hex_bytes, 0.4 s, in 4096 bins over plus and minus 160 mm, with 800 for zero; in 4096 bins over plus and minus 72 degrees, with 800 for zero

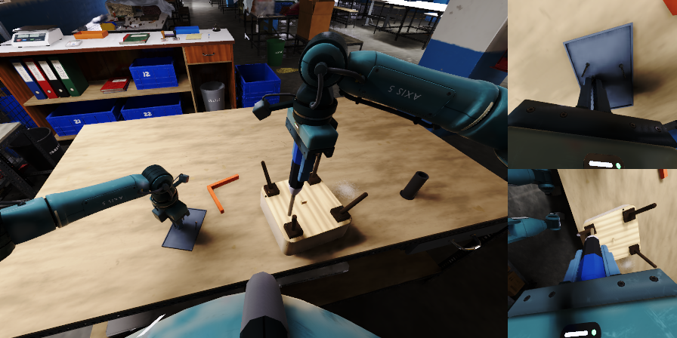R 96 298 319, -1 100 0, -20 0 98, 31. L -245 594 374, 0 100 0, 82 0 -58, 6. Base. Head 2 43. Camera 610, 0 68 73, 100 0 0

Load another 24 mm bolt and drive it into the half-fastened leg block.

800800800800800800FF3801802829800800800F7E800800800800800
